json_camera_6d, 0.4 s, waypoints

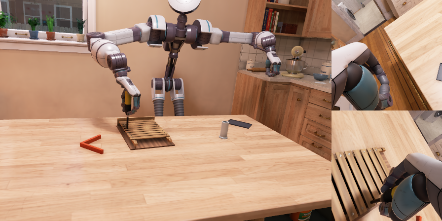R -196 -3 1342, -25 93 28, 81 36 -46, 20, tips 22 40 152, 33 80 154, 9 81 154. L 698 -223 1740, -8 96 29, -29 -30 91, 0, tips 24 -50 133, 28 -64 135, 9 -54 88. Base. Camera 539, 8 -95 -29
{"right": {"position": [-0.196, -0.003, 1.342], "rotation": [0.531, -0.110, 0.840, 0.809, 0.360, -0.464], "gripper": 0.020, "thumb": [0.022, 0.040, 0.152], "index": [0.033, 0.080, 0.154], "middle": [0.009, 0.081, 0.154]}, "left": {"position": [0.698, -0.223, 1.740], "rotation": [-0.955, 0.011, -0.296, -0.286, -0.295, 0.912], "gripper": 0.000, "thumb": [0.024, -0.050, 0.133], "index": [0.028, -0.064, 0.135], "middle": [0.009, -0.054, 0.088]}, "base": [0.000, 0.000, 0.000]}

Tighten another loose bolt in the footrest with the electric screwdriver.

{"right": {"position": [-0.196, 0.001, 1.343], "rotation": [0.531, -0.111, 0.840, 0.808, 0.363, -0.463], "gripper": 0.006, "thumb": [0.022, 0.062, 0.145], "index": [0.032, 0.072, 0.152], "middle": [0.009, 0.068, 0.149]}, "left": {"position": [0.698, -0.223, 1.740], "rotation": [-0.955, 0.011, -0.296, -0.286, -0.295, 0.912], "gripper": 0.000, "thumb": [0.024, -0.051, 0.133], "index": [0.028, -0.064, 0.134], "middle": [0.009, -0.054, 0.088]}, "base": [0.000, 0.000, 0.000]}
